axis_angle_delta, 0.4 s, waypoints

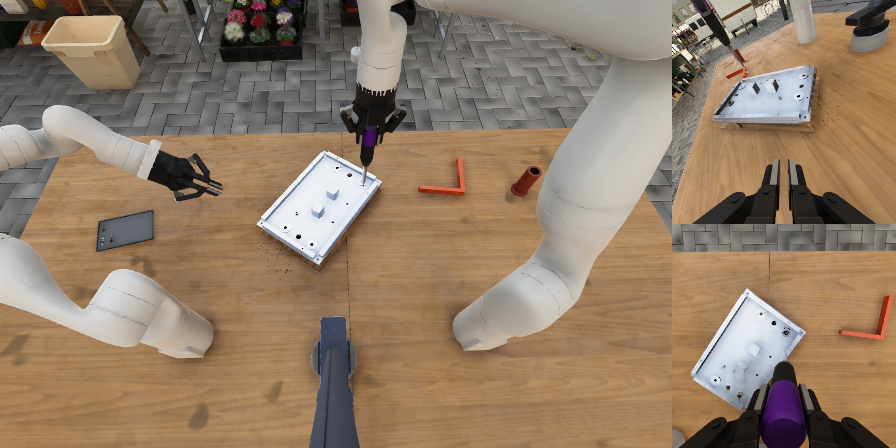R 422 -88 277, 2 1 -100, 0 -100 -1, 31. L 403 301 123, -6 -80 -60, -88 33 -35, 8. Camera -94 -2 808, 49 -1 -87, -2 -100 0

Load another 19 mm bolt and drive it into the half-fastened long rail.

right position: -0.2 -1.4 -2.4; rotation: 0.04 1.00 0.09 0.3; gripper: 0.0
left position: -2.8 9.1 -2.0; rotation: 0.74 -0.49 -0.47 22.0; gripper: 0.9
